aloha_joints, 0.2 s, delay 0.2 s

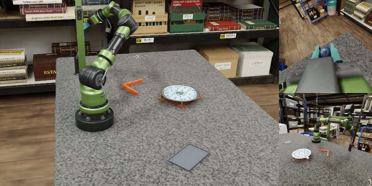R joints -39 55 70 65 -18 73 -92, -4 573 1043, -76 36 -54, 43 90 0, 34. Camera -90 -1337 1534, 19 88 -43, 98 -21 1
[-0.683, 0.957, 1.227, 1.143, -0.312, 1.272, -1.598, 0.36]

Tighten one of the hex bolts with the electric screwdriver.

[-0.597, 0.986, 1.289, 1.152, -0.265, 1.305, -1.667, 0.00]
